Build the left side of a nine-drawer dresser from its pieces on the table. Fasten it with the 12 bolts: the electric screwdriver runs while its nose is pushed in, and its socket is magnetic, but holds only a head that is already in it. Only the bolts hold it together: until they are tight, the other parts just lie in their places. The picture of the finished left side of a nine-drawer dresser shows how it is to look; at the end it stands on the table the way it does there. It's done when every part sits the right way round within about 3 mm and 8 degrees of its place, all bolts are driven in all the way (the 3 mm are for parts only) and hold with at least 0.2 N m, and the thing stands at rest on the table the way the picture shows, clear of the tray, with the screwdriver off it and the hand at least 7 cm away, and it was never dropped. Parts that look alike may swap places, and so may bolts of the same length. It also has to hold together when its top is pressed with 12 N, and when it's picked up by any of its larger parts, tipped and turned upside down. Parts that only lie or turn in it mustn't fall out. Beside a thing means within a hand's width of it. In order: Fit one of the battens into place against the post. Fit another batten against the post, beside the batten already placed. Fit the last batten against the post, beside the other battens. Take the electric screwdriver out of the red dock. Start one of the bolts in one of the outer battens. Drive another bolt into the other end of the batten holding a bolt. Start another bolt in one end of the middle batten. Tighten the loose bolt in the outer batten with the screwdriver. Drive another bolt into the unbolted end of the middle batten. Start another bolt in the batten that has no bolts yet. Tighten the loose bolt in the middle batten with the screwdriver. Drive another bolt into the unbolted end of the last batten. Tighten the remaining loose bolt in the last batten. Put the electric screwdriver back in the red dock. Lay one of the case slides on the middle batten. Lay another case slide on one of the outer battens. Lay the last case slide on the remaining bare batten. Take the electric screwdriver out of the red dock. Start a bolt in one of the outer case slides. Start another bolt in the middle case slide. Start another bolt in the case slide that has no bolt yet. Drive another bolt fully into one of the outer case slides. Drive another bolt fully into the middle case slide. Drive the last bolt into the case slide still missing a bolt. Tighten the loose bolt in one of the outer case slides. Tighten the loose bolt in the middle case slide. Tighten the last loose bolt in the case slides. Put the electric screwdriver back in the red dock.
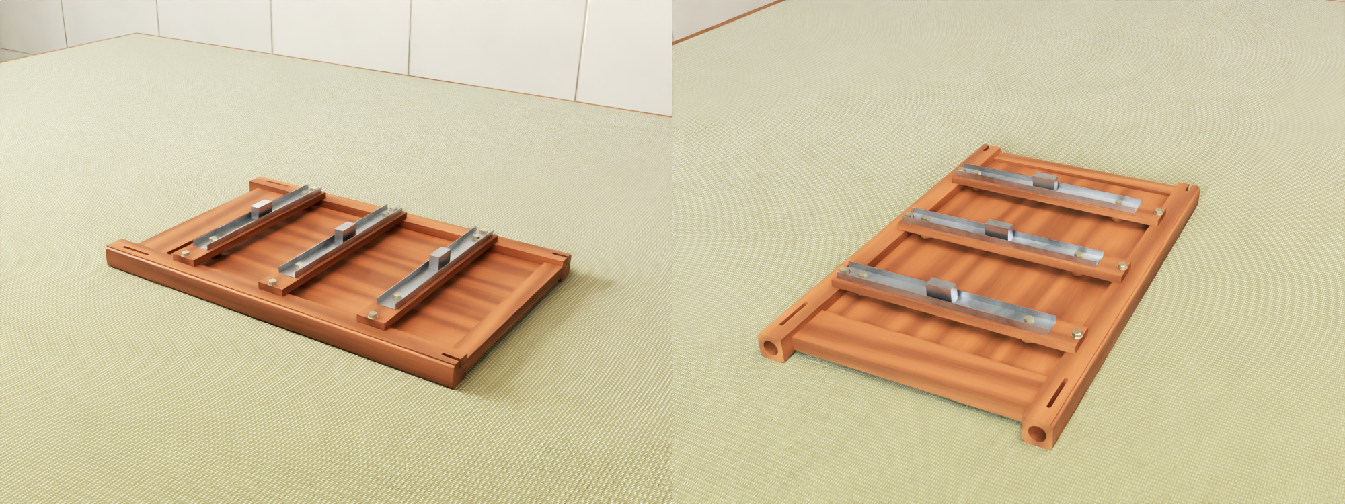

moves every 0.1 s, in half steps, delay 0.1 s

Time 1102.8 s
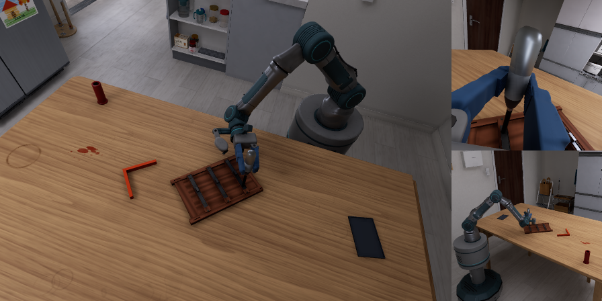C552 R531684370510504401400501490029e583610457

hold
hold
hold
hold
hold
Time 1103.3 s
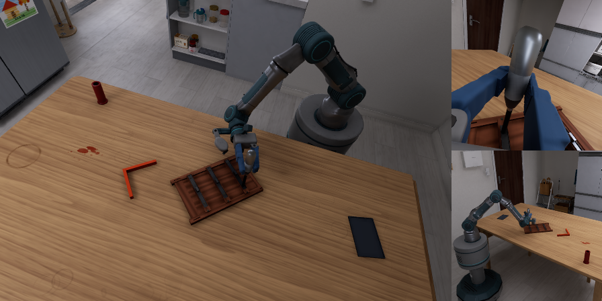C552 R531684370510504401400501490029e583610457

hold
hold
hold
hold
hold
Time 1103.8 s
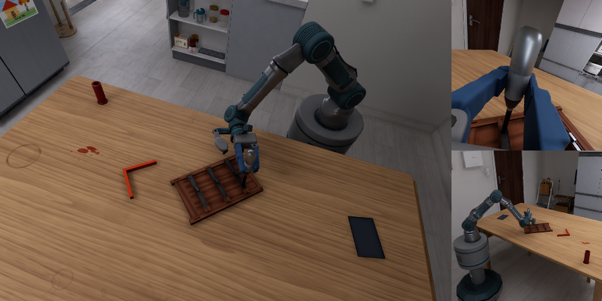C552 R531684370510504401400501490029e583610457

hold
hold
hold
hold
hold
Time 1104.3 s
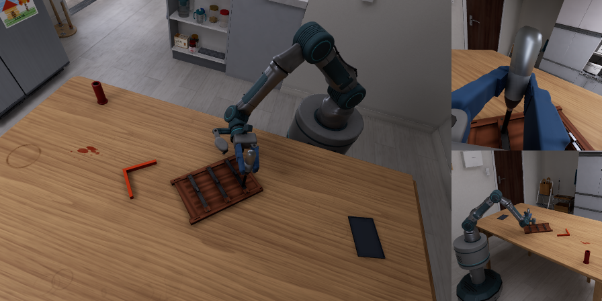C552 R531684370510504401400501490029e583610457

hold
hold
hold
hold
hold
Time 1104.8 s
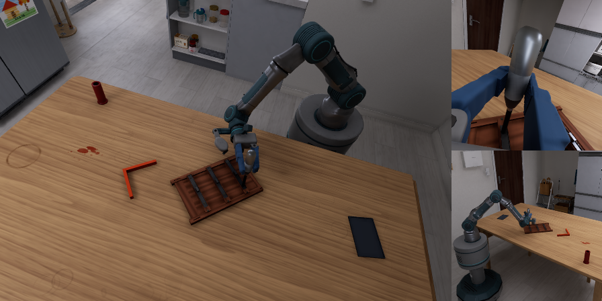C552 R531684370510504401400501490029e583610457

hold
hold
hold
hold
hold
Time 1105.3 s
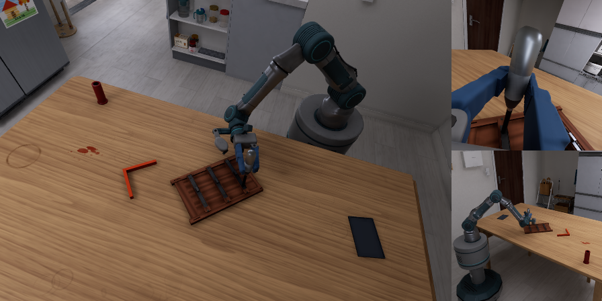C552 R531684370510504401400501490029e583610457

hold
hold
hold
R502500500
R502500496504500500500
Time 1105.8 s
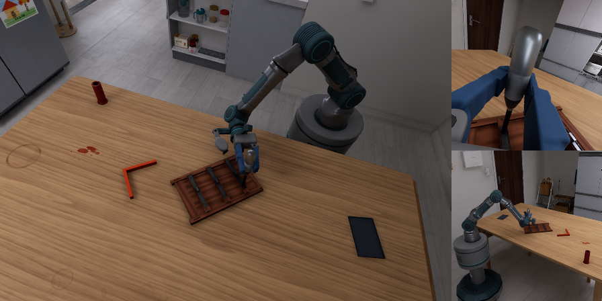C552 R531684370510504401400501490029e583610457

R503500492508500501500
R505500484514500503500
R506504476520500504500
R507506468526500502500
R504510464530500503500
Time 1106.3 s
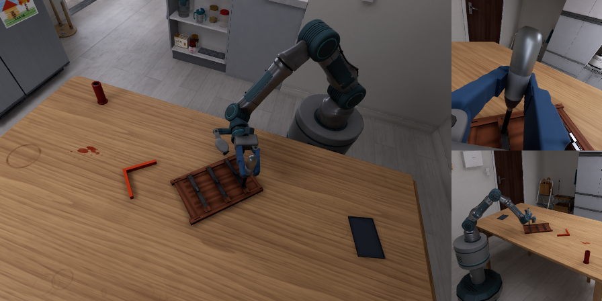C552 R532685365510517402401500490029e587608456

R506512462532502503500
R504512462532502505500
R505508464530502505500
R503500468524500504500
R498482476514500501500
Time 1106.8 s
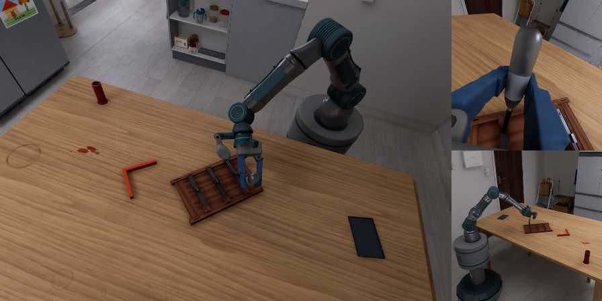C552 R532689355509547412400501490029e594603451

R489466487502500500500
R474454498486500497500
R457450506473498493500
R442454515461498492500
R438462519452498494500
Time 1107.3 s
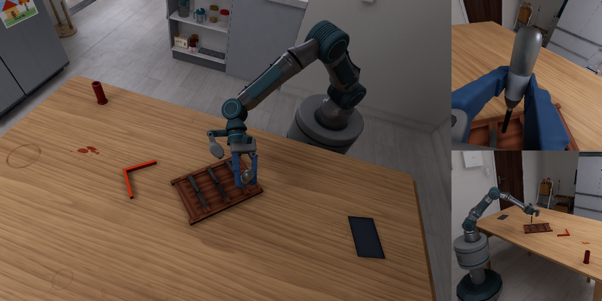C552 R525680353511538408401503489029e592605451

R446476521454500498500
R460492521464502501500
R476508516476504500500
R489518509486502501500
R497518506
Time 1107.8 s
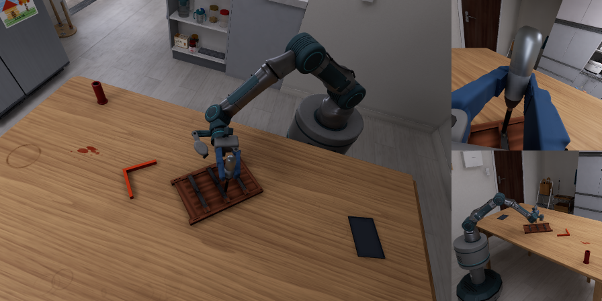C552 R513678358511507401401501489029e579618453

R502512504
hold
hold
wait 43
R502498500
R502502500
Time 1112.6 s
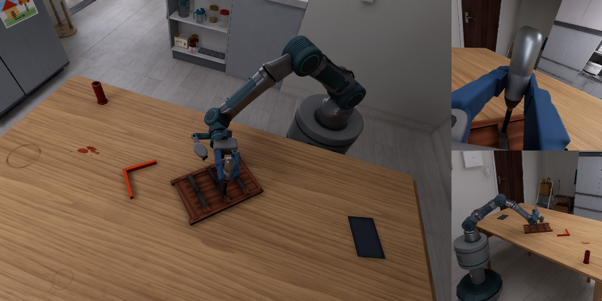C552 R513681358511506401401500489029e577620452

R502504502
R502502502
R504500502
hold
R502498500
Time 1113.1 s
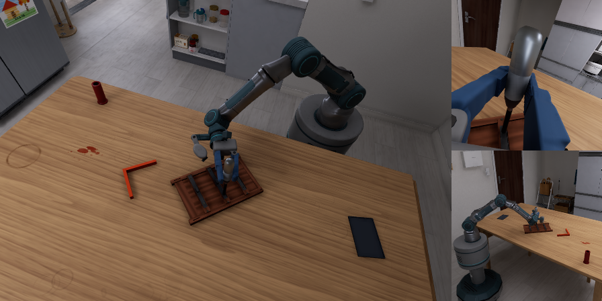C552 R513683358511506401401500489029e576621452

hold
R502498500
R504500500
R504502500
R502504500
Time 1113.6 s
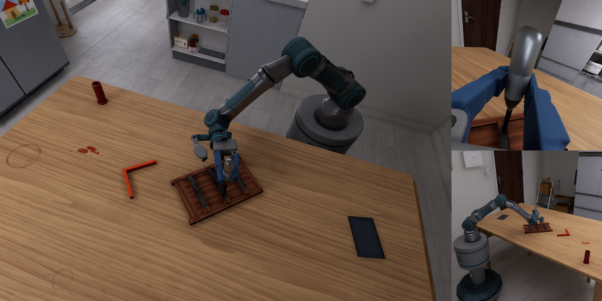C552 R513683358511506401401500489029e576621452

R502506500
hold
R504502502
R504502502
hold
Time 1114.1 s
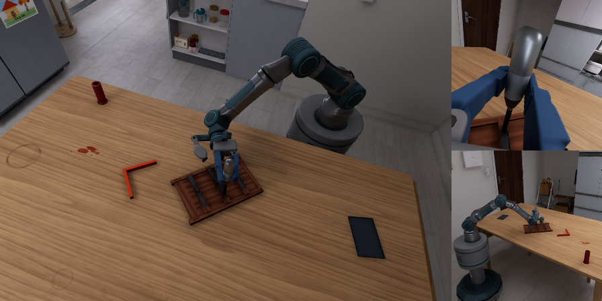C552 R513683358511506401401501489029e576622452

hold
hold
hold
hold
hold
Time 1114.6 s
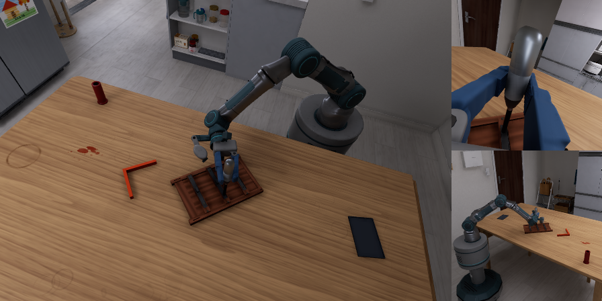C552 R513683358511506401401500489029e576622452

R502500500
R502498500
R502496500
hold
hold
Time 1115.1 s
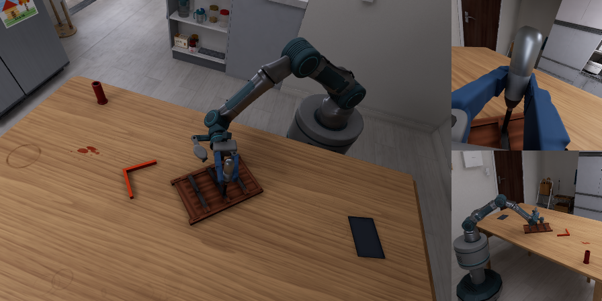C552 R513683358511506401401501489029e576622452

hold
hold
hold
hold
hold
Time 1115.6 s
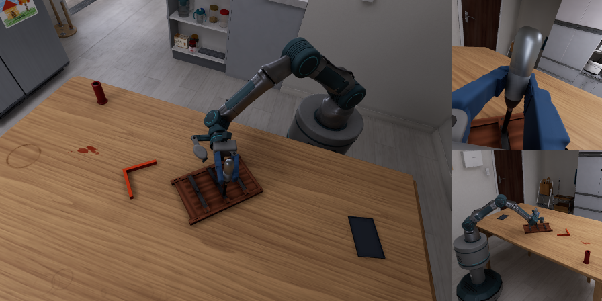C552 R513683358511506401401501489029e576622452

hold
hold
hold
hold
hold
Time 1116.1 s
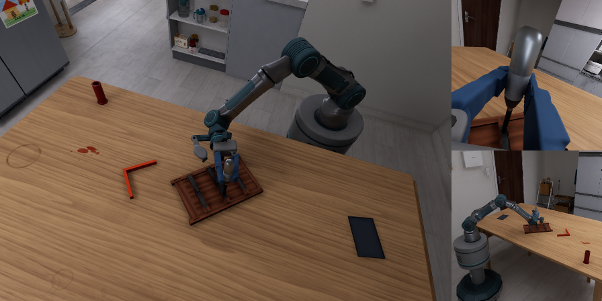C552 R513683358511506401401501489029e576622452

hold
hold
hold
hold
hold
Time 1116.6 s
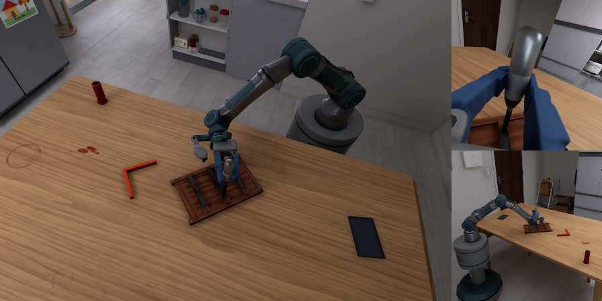C552 R513683358511506401401501489029e576622452

hold
hold
hold
hold
hold
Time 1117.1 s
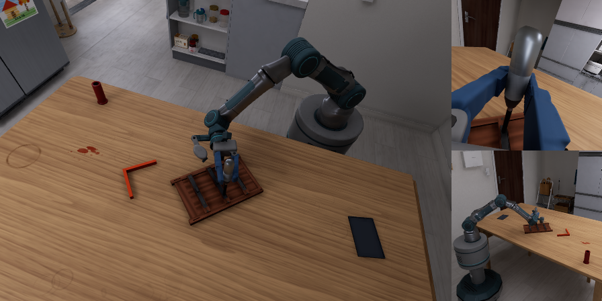C552 R513683358511506401401501489029e576622452

hold
hold
hold
hold
hold
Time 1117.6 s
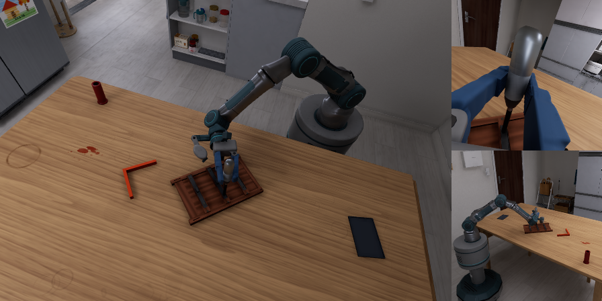C552 R513683358511506401401501489029e576622452

hold
hold
hold
hold
hold
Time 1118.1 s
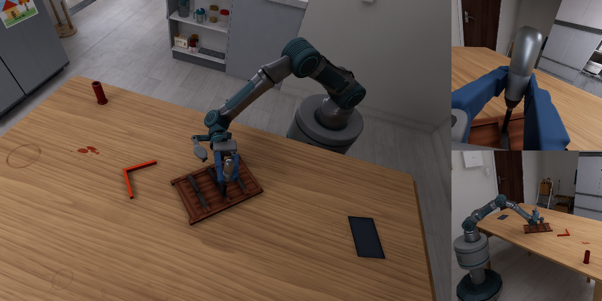C552 R513683358511506401401501489029e576622452

hold
hold
hold
R502500502
R502504500
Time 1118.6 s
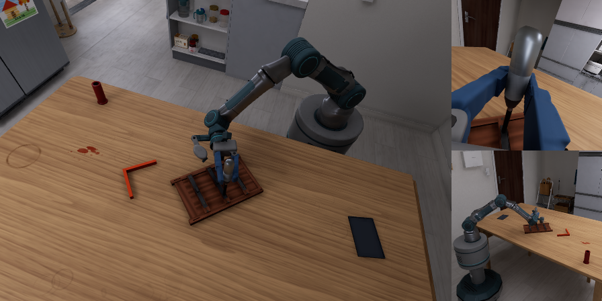C552 R513683358511506401401501489029e576622452

R502506500
hold
R502502500
R502502500
hold
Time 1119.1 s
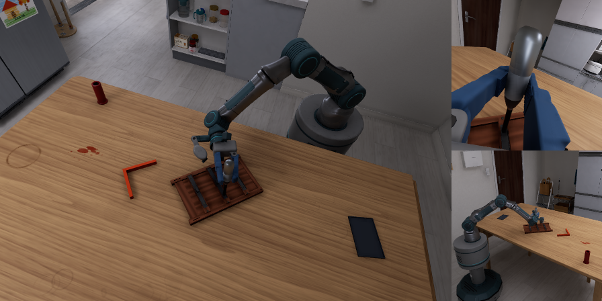C552 R513684358511506401401501489029e575622452

hold
hold
R504502500
hold
hold
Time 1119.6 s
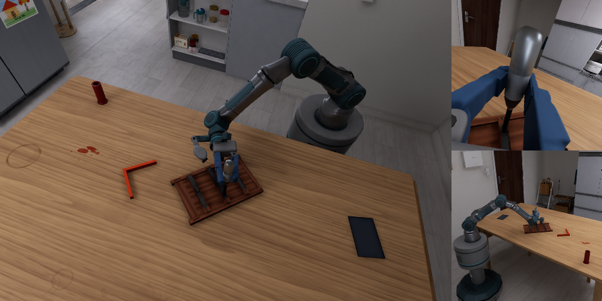C552 R513684358511506401401501489029e575622452

R502502500
hold
hold
hold
hold
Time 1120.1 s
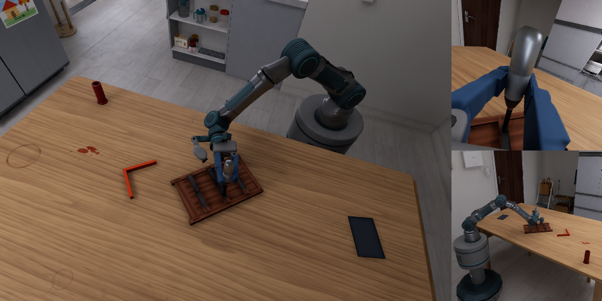C552 R513684358511506401401501489029e575623452

hold
R502502500
hold
hold
hold
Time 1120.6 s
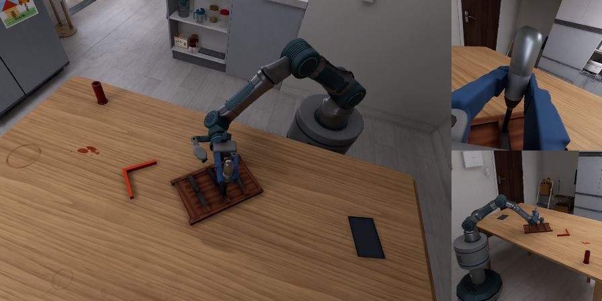C552 R513684358511506401401501489029e575623452

hold
hold
R504502500
hold
hold
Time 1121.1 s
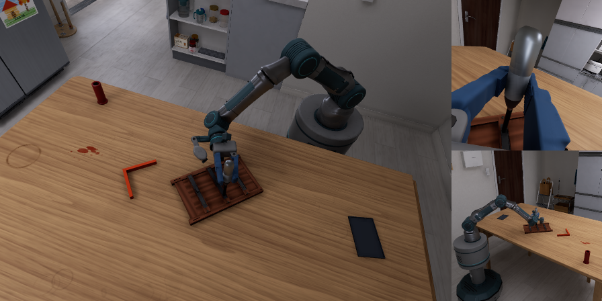C552 R513685358511506401401501489029e575623452

R502502502
hold
hold
R502500500
R502498500
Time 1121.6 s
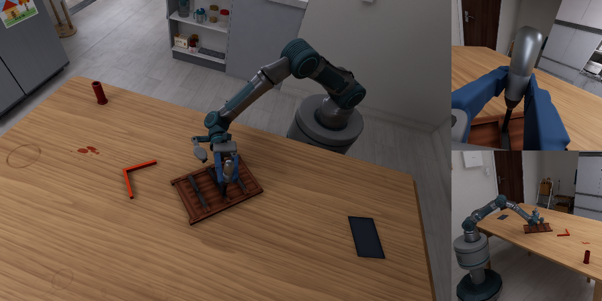C552 R513685358511506401401500489029e575623452

R502496502
hold
hold
hold
hold
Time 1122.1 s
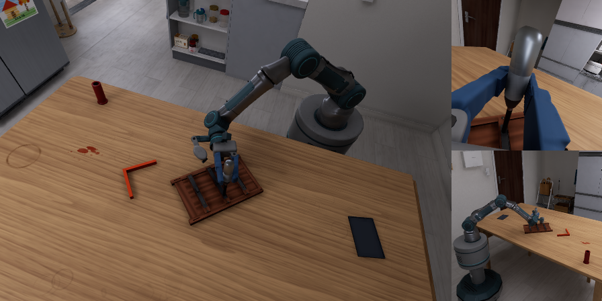C552 R513684358511506401401501489029e575622452

hold
hold
hold
hold
hold
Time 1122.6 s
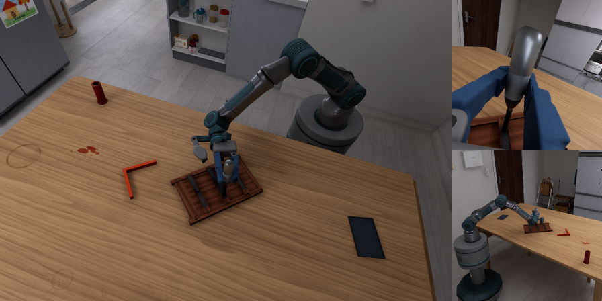C552 R513684358511506401401501489029e575622452

hold
hold
hold
hold
hold
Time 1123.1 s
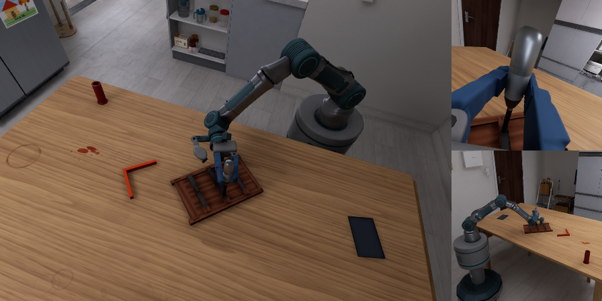C552 R513684358511506401401501489029e575622452

hold
hold
hold
hold
hold
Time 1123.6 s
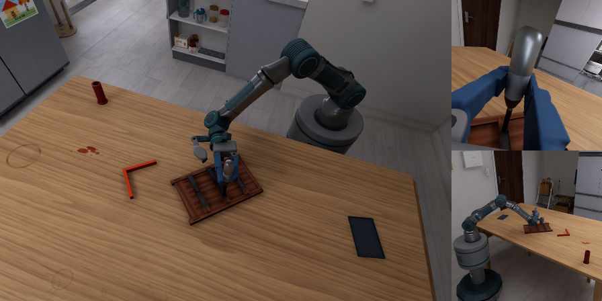C552 R513684358511506401401501489029e575622452

hold
hold
hold
hold
hold
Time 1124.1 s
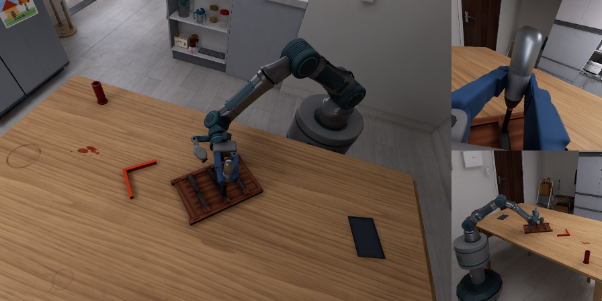C552 R513684358511506401401501489029e575622452

hold
hold
hold
hold
hold
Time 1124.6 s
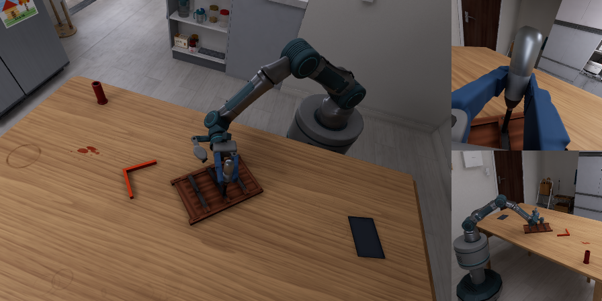C552 R513684358511506401401501489029e575622452

hold
hold
hold
hold
hold
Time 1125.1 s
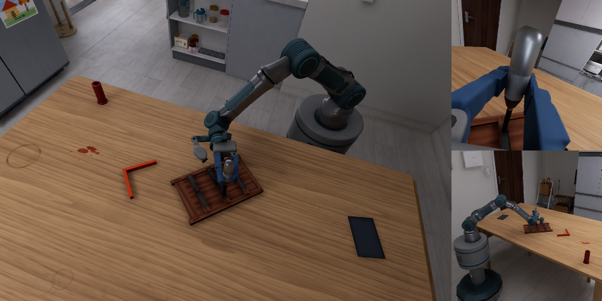C552 R513684358511506401401501489029e575622452

hold
hold
hold
hold
hold
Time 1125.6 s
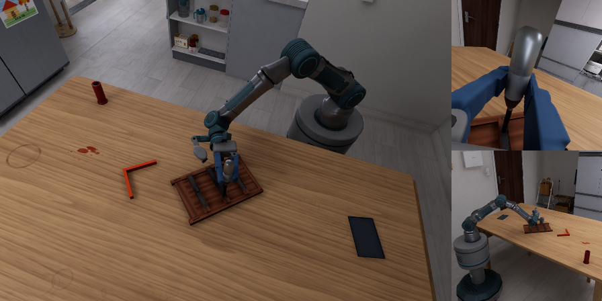C552 R513684358511506401401501489029e575622452

hold
hold
hold
hold
R502498500
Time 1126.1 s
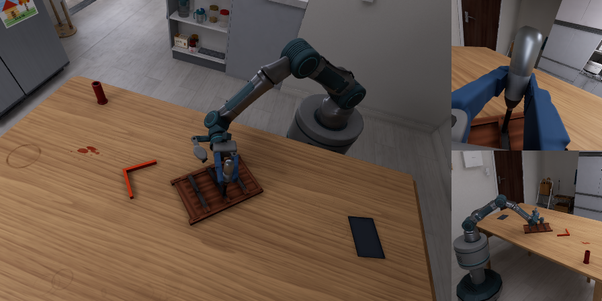C552 R513684358511506401401501489029e575622452

R502498498502502500500
R503498494506502501500
R505500488512500503500
R506502480518500504500
R507506471524500502500
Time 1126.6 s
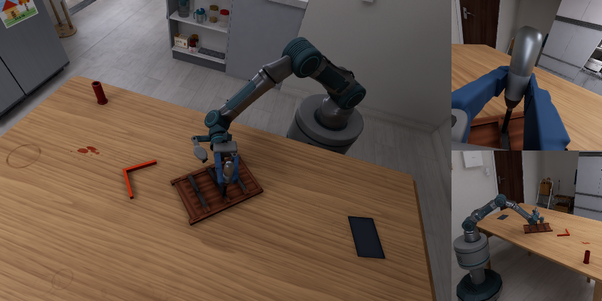C552 R513684357511511401401501489029e577621451

R508508465530500503500
R508512463532500505500
R510514461534500505500
R506510460532502505500
R504504464526502505500
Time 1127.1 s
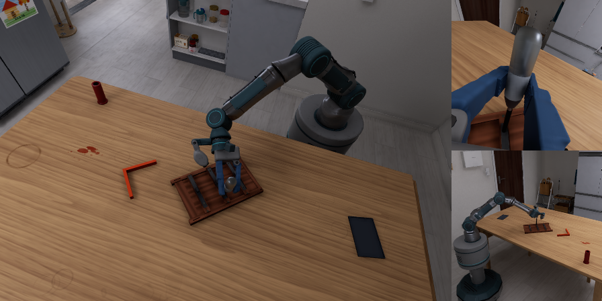C552 R514688347511540409401501488029e582617446

R499486474514502502500
R493472487
R478456498490500497500
R461448504475500493500
R444452513463500492500
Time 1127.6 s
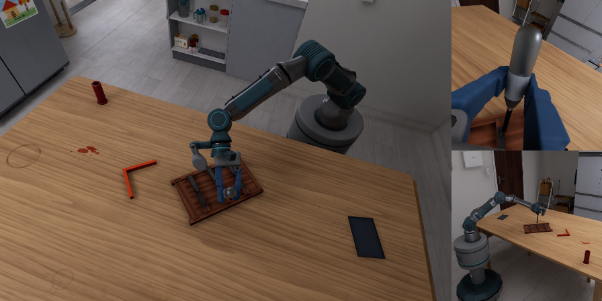C552 R512684341510550414401501490029e583618443

R438460520452502494500
R442474525454504496500
R452488524460504499500
R471502518472504500500
R485516511484502501500
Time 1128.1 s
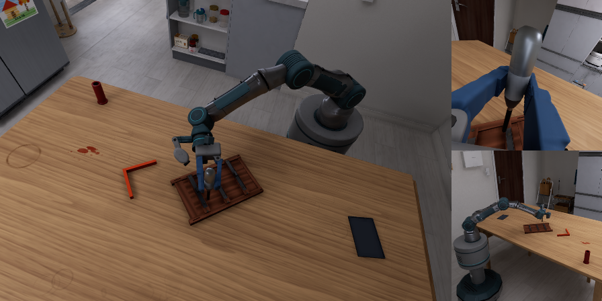C552 R496677346510515402401502490029e571632447

R496518506492502501500
R500514504
R502504502
hold
hold
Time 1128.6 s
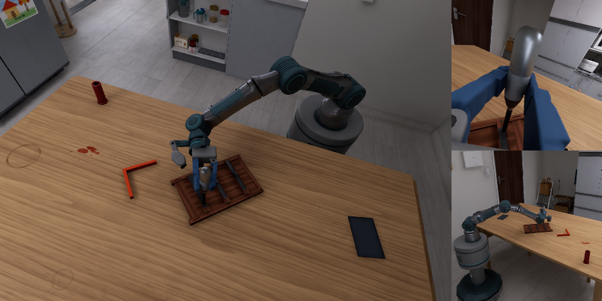C552 R494681348508507401400501492029e568637447

hold
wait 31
R504500502
R504504504
R504502504
R504498502
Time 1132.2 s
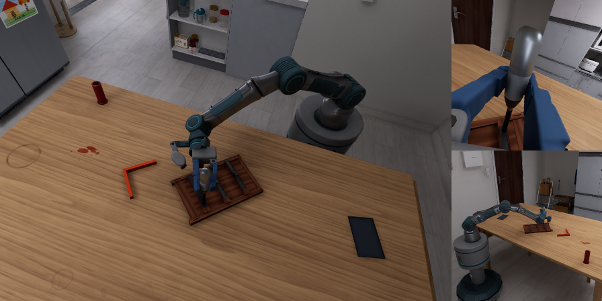C552 R494682348508507401400501492029e568637447

R504498502
hold
hold
R502498500
R504500500
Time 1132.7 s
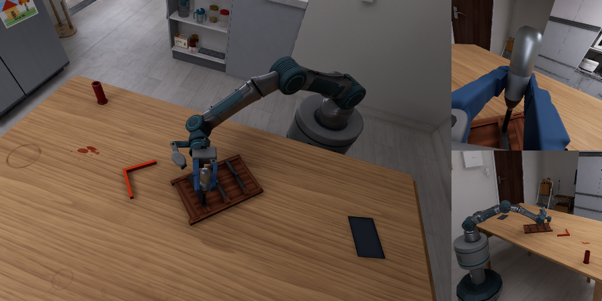C552 R494683348508507401400501492029e568638447

R504502502
R504504502
hold
R502504500
hold
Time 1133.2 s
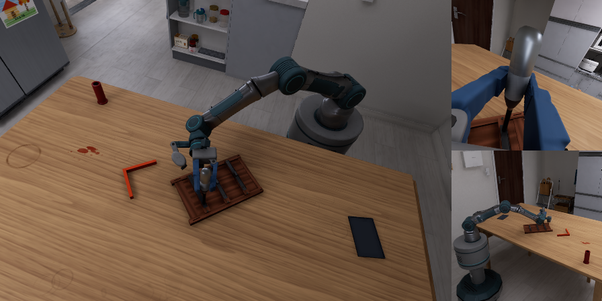C552 R494683348508507401400501492029e568638447

R504504502
R504504502
hold
hold
hold
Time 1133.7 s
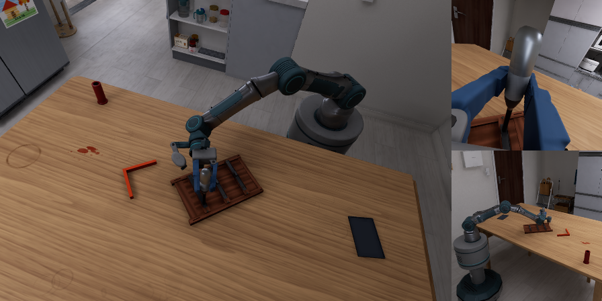C552 R494684348508507401400501492029e568638447

hold
hold
hold
R502498502
R502496502
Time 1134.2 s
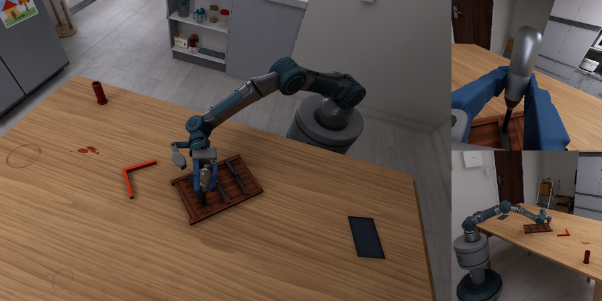C552 R494684348508507401400501492029e568638447

hold
hold
hold
hold
hold
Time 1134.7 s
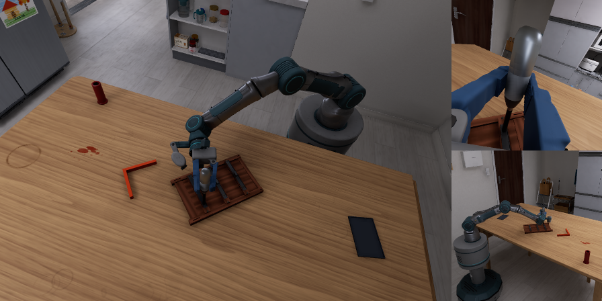C552 R494683348508507401400501492029e568638447

hold
hold
hold
hold
hold
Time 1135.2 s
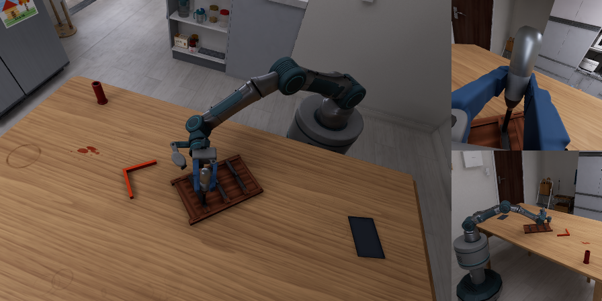C552 R494683348508507401400501492029e568638447

hold
hold
hold
hold
hold
